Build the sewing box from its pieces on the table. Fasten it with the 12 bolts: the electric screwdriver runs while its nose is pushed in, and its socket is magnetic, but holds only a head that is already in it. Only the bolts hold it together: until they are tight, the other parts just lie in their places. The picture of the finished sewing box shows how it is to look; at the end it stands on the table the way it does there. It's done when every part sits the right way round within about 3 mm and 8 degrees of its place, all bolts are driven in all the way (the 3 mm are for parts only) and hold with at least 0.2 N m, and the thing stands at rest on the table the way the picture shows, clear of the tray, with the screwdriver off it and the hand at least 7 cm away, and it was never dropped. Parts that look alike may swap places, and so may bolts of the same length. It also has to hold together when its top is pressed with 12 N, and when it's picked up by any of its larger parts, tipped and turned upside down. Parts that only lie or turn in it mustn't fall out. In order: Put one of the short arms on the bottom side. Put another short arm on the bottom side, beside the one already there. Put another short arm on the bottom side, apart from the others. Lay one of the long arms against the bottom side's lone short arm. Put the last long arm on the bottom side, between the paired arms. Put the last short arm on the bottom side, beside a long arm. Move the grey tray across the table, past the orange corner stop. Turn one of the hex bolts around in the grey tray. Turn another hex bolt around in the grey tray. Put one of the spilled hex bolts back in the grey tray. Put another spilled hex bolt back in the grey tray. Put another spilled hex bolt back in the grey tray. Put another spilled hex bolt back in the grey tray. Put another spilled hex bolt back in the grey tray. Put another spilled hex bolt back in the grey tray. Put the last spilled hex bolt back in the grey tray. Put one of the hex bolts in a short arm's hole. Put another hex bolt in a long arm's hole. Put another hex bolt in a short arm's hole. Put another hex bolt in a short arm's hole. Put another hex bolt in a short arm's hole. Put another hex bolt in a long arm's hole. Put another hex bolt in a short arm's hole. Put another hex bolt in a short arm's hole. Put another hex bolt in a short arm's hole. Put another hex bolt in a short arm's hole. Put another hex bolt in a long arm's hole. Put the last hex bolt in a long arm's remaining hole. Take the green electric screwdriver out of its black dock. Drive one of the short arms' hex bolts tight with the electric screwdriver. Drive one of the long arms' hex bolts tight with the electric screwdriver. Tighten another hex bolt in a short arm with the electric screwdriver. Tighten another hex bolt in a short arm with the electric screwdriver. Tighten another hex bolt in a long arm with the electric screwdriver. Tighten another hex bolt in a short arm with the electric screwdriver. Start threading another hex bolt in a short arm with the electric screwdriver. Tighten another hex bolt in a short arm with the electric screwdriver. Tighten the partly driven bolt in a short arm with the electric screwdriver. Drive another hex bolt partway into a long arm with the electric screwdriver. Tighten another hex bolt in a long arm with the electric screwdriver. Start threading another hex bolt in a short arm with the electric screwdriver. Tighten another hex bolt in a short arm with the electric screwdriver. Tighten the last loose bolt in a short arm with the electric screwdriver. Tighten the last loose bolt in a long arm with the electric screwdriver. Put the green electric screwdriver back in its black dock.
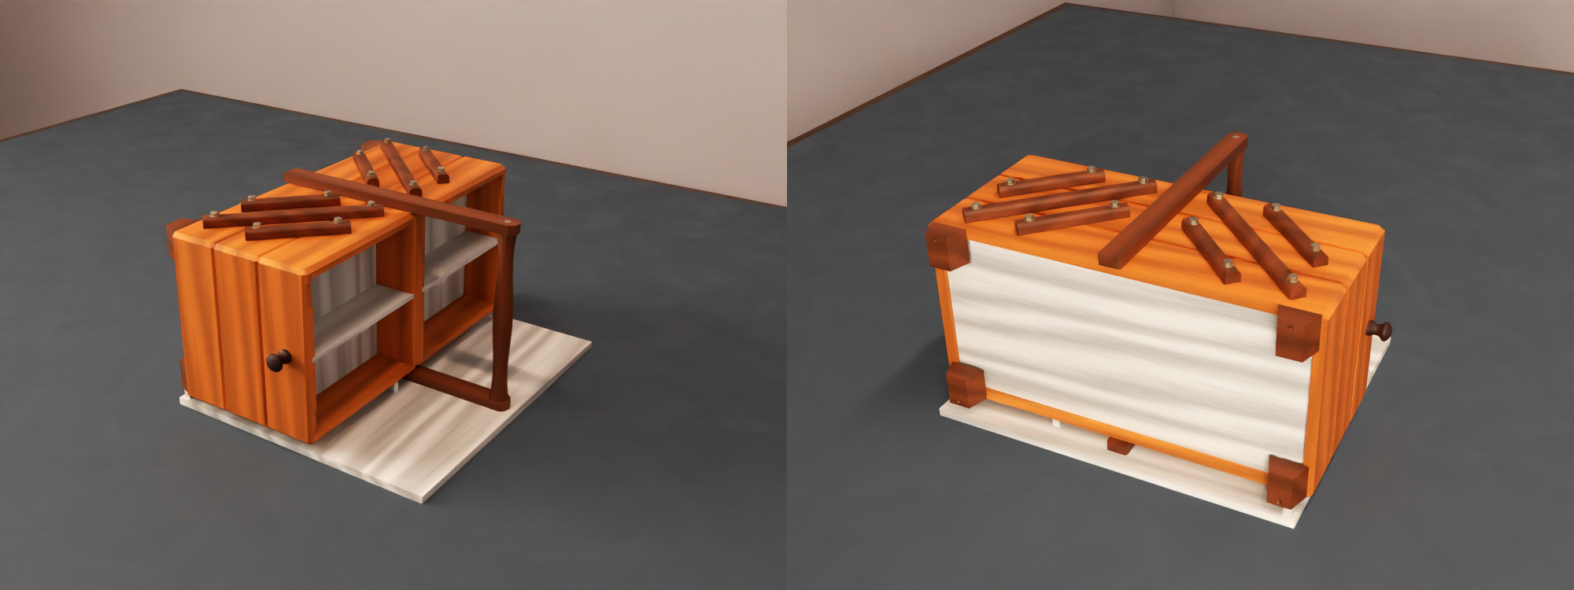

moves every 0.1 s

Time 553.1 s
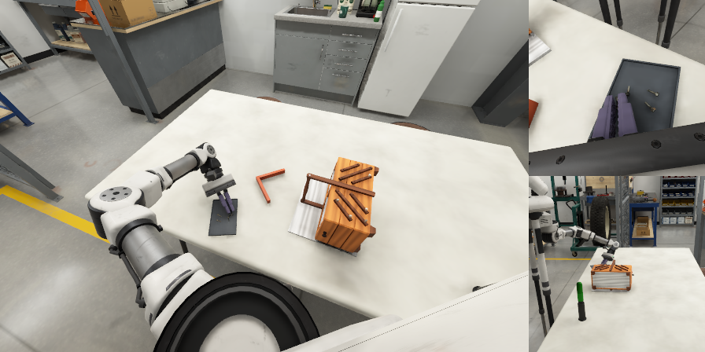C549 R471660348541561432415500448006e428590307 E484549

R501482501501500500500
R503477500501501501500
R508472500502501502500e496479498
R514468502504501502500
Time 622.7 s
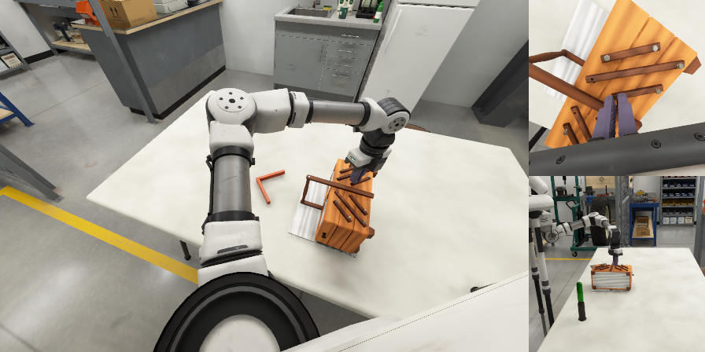C549 R574624356500600500592500539006e486555337 E484549

R501502500493500497500
R500501500487500494500
R500501501484500493500
R499501501483500493500
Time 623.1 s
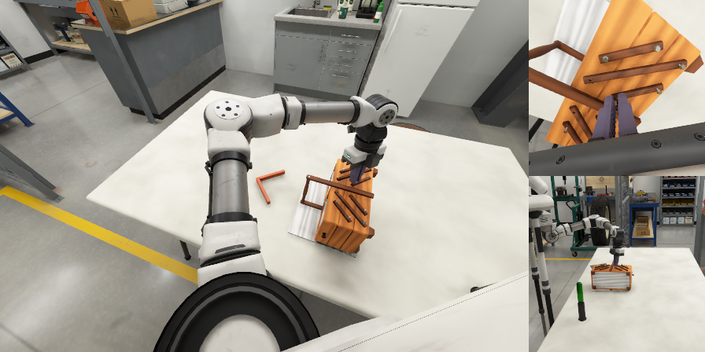C549 R574624356507599485592500539006e484561338 E484549

R500501501484500493500
R500501501484500493500
R500501501484500493500
R499502502485500494500
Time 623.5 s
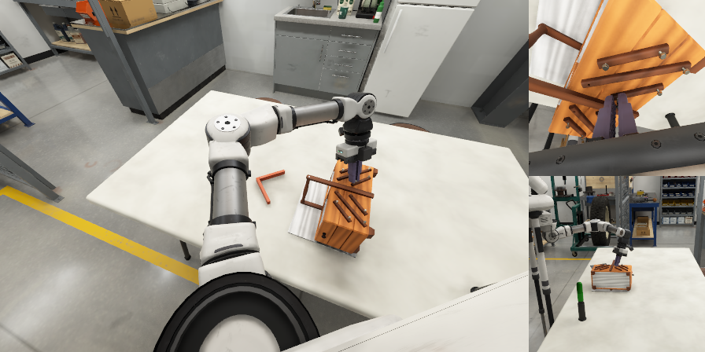C549 R574625356517591462592500539006e483570339 E484549

R499501501491500496500
hold
hold
hold
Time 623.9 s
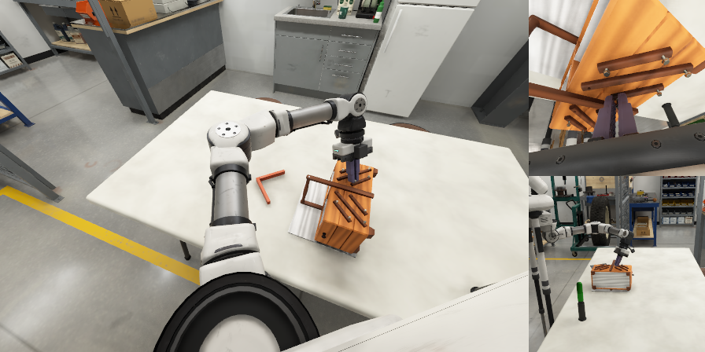C549 R574625356520587455592499539006e483573340 E484549

hold
hold
R500501500
R501502500
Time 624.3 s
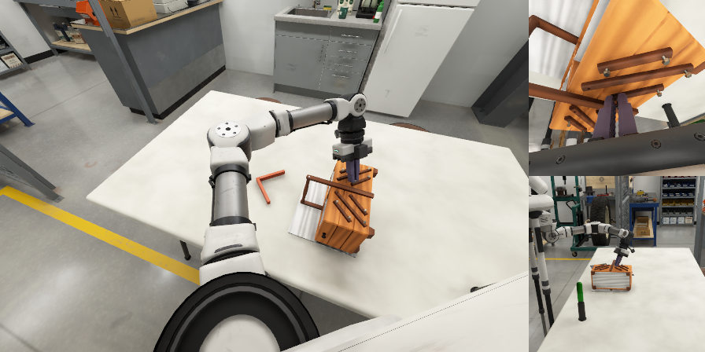C549 R574625356520587455592499539006e483573340 E484549

R501504500
R501504500
R500503501
hold
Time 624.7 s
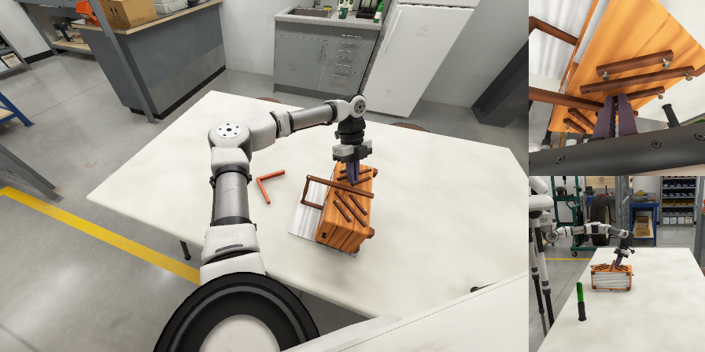C549 R574626357520587455592499539006e483574340 E484549

R499502501
R498502500
R498502499
R499502498
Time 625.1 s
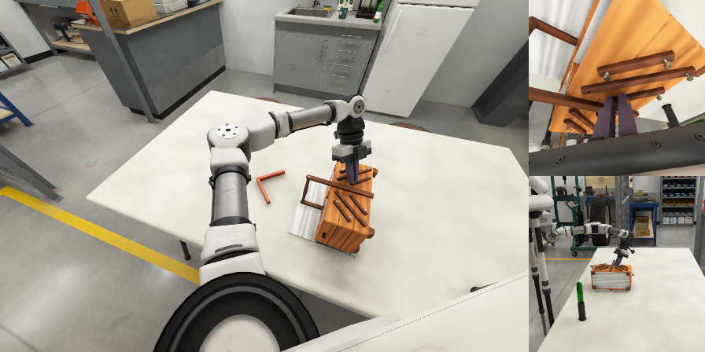C549 R574626356520587455592499539006e483574340 E484549

R500501498
R501501498
R502501499
R502501500
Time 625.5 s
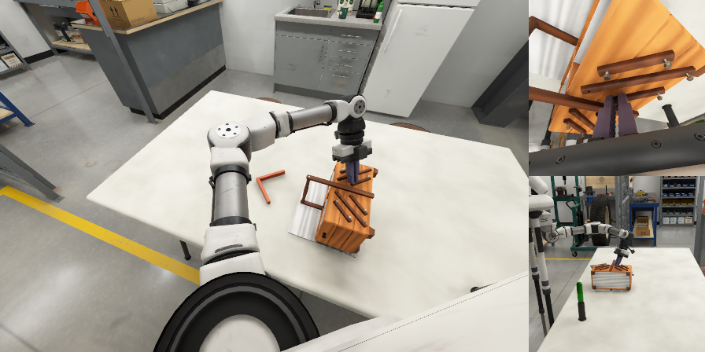C549 R574626356520587455592499539006e483574340 E484549

R501501500
R500501500
hold
R500501500
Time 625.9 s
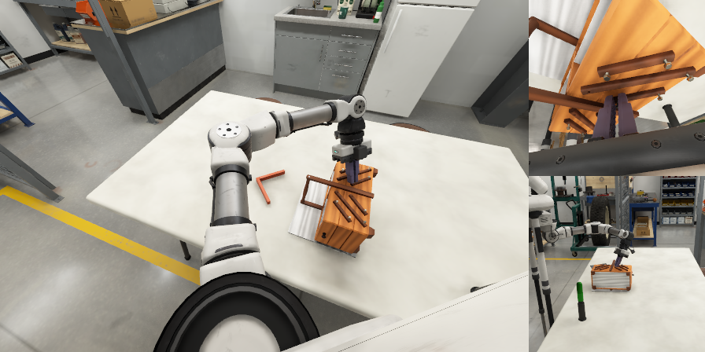C549 R574626356520587455592500539006e483574340 E484549

hold
R501501500
hold
hold
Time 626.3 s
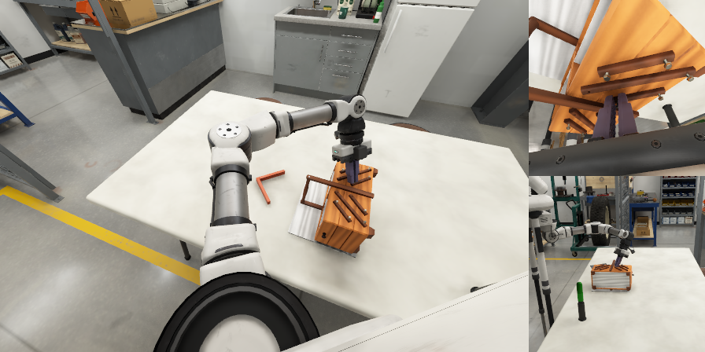C549 R574626356520587455592500539006e483574340 E484549

hold
hold
R501501500500500500500
hold
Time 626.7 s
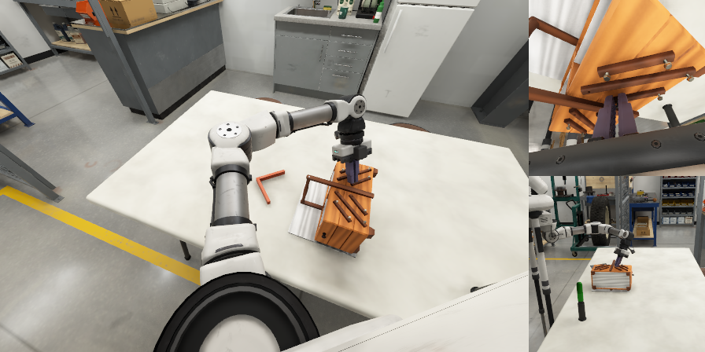C549 R574626356519587455592500539006e483574340 E484549

hold
hold
hold
hold
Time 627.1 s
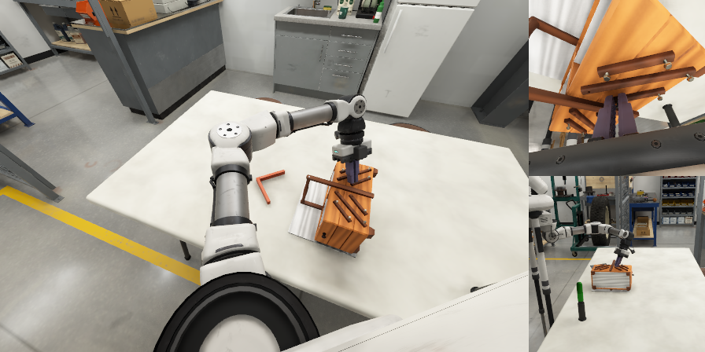C549 R574626356519587455592500539006e483574340 E484549

hold
hold
hold
hold
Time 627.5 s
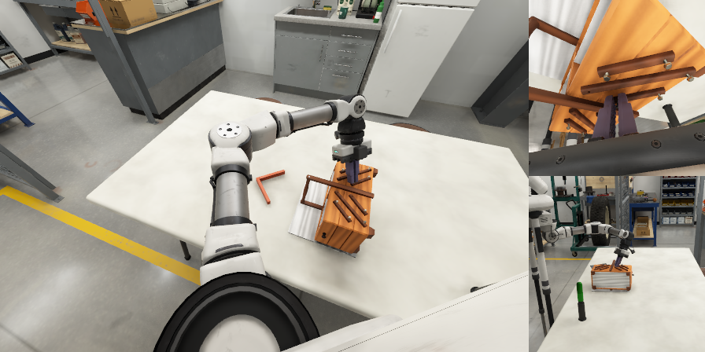C549 R574626356519587455592500539006e483574340 E484549

hold
hold
R501501500500500500505
hold
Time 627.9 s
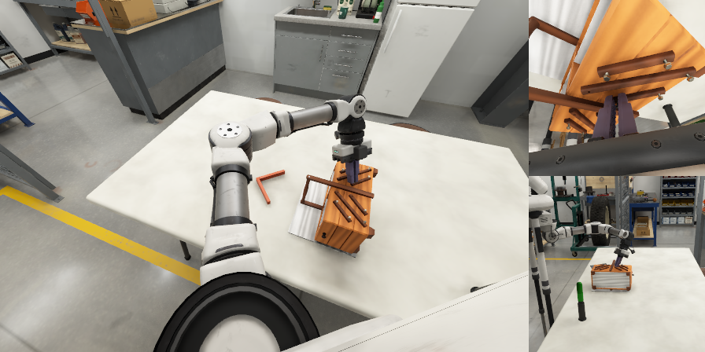C549 R574626356519587455592500539006e483574340 E484549

hold
hold
hold
R500497500
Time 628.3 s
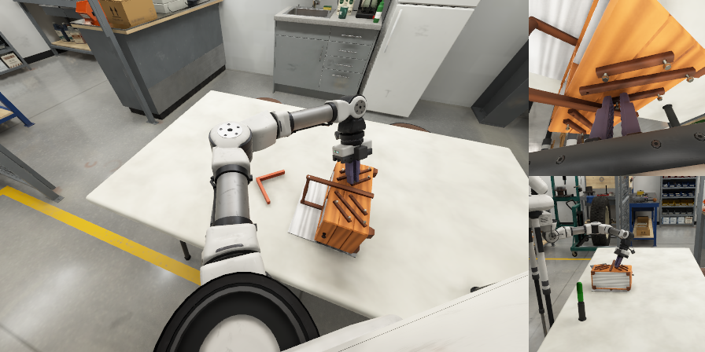C549 R574627356519587455592500539011e483574340 E484549

R500494500
R500490500
R499488500500500500503
R494487501501501500500
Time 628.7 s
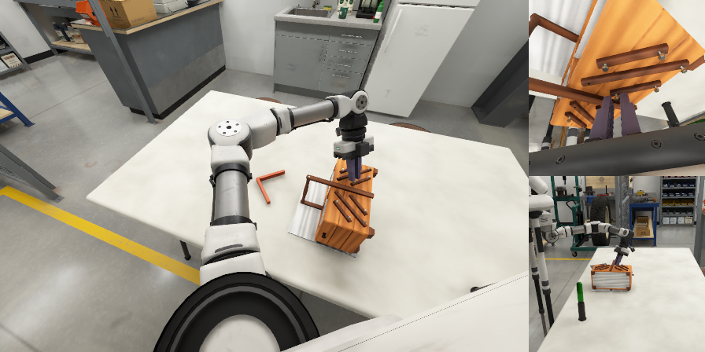C549 R574623356519587455592500539011e483572340 E484549

R486487501501502501500
R477488502503505501500
R469490502505509502496
R466493502508513502500
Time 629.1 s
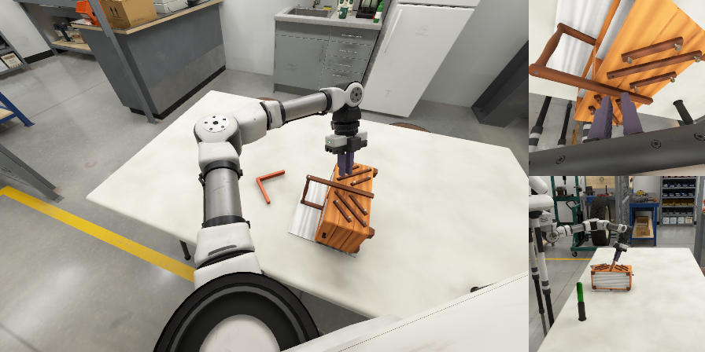C549 R565618357515589458595500532014e478568338 E484549

R468495502509516503500
R469496503510517503505
R470497503510517502500
R469499503510516501500
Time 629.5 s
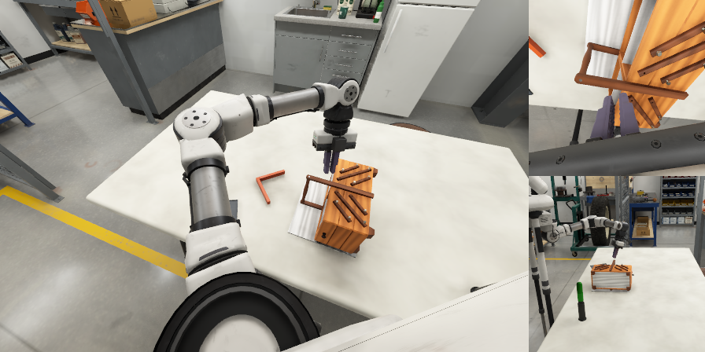C549 R551616358502595470600500507009e470563335 E484549

R469499503510516500500
R469500503510517500500
R470501503510517499500
R470502502510516499500
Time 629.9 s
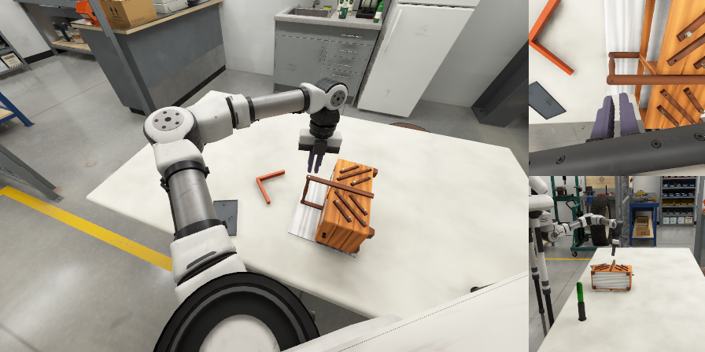C549 R538617359498599485599499483009e459561331 E484549

R470503501510516498500e468503484
R470503501510516497500
R470503502509516497500
R470503502509516496500
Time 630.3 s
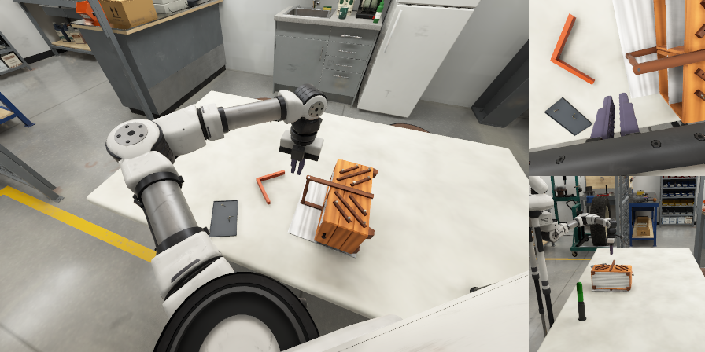C549 R525618360500600499592500461009e446562323 E484549

R471503501509517496500
R471504501509517495500
R471504500509516495500
R470505500508516494500
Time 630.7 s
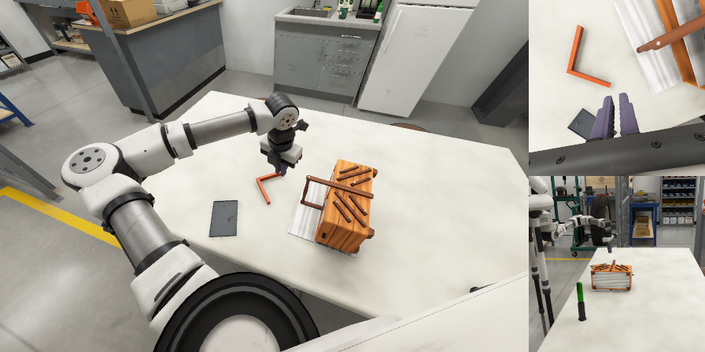C549 R513620360508599511580500440009e431567311 E484549

R469506501507516493500
R469507501507516493500
R470506501507516493500
R470506501507517492500
